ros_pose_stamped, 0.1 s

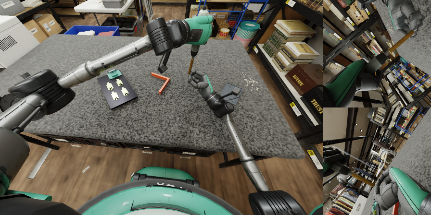R 552 -60 162, 16 96 25, 98 -17 3, 0, tips 18 41 106, 19 53 107, 7 45 63, -10 43 56, -22 41 51. L 613 -68 330, 100 -6 -7, 7 98 16, 0, tips 34 -64 103, 20 -39 66, 5 -38 67, -9 -33 63, -21 -31 61. Base. Camera 137 8 508, 55 7 -83, 10 -99 -1
right_pose: {position: {x: 0.5519, y: -0.0601, z: 0.1621}, orientation: {x: -0.461, y: -0.403, z: -0.611, w: 0.502}}
right_gripper: {position: 0.0000}
right_thumb: {thumb_x: 0.0181, thumb_y: 0.0408, thumb_z: 0.1059}
right_index: {index_x: 0.0191, index_y: 0.0534, index_z: 0.1073}
right_middle: {middle_x: 0.0066, middle_y: 0.0447, middle_z: 0.0626}
right_ring: {ring_x: -0.0099, ring_y: 0.0426, ring_z: 0.0564}
right_little: {little_x: -0.0219, little_y: 0.0412, little_z: 0.0513}
left_pose: {position: {x: 0.6132, y: -0.0679, z: 0.3296}, orientation: {x: 0.082, y: 0.726, z: 0.034, w: 0.682}}
left_gripper: {position: 0.0000}
left_thumb: {thumb_x: 0.0345, thumb_y: -0.0641, thumb_z: 0.1028}
left_index: {index_x: 0.0198, index_y: -0.0393, index_z: 0.0664}
left_middle: {middle_x: 0.0052, middle_y: -0.0379, middle_z: 0.0666}
left_ring: {ring_x: -0.0095, ring_y: -0.0334, ring_z: 0.0630}
left_little: {little_x: -0.0213, little_y: -0.0314, little_z: 0.0608}
base: {forward: 0.0000, left: 0.0000, turn_left: 0.000}

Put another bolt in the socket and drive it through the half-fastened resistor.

right_pose: {position: {x: 0.5521, y: -0.0601, z: 0.1627}, orientation: {x: -0.461, y: -0.403, z: -0.611, w: 0.502}}
right_thumb: {thumb_x: 0.0190, thumb_y: 0.0444, thumb_z: 0.1045}
right_index: {index_x: 0.0195, index_y: 0.0495, index_z: 0.1051}
right_middle: {middle_x: 0.0066, middle_y: 0.0448, middle_z: 0.0626}
right_ring: {ring_x: -0.0101, ring_y: 0.0429, ring_z: 0.0570}
right_little: {little_x: -0.0214, little_y: 0.0412, little_z: 0.0517}
left_pose: {position: {x: 0.6130, y: -0.0678, z: 0.3300}, orientation: {x: 0.082, y: 0.727, z: 0.033, w: 0.681}}
left_thumb: {thumb_x: 0.0340, thumb_y: -0.0653, thumb_z: 0.1020}
left_index: {index_x: 0.0208, index_y: -0.0471, index_z: 0.0573}
left_middle: {middle_x: 0.0049, middle_y: -0.0448, middle_z: 0.0585}
left_ring: {ring_x: -0.0102, ring_y: -0.0403, ring_z: 0.0521}
left_little: {little_x: -0.0218, little_y: -0.0390, little_z: 0.0482}
base: {forward: 0.0000, left: 0.0001, turn_left: 0.000}
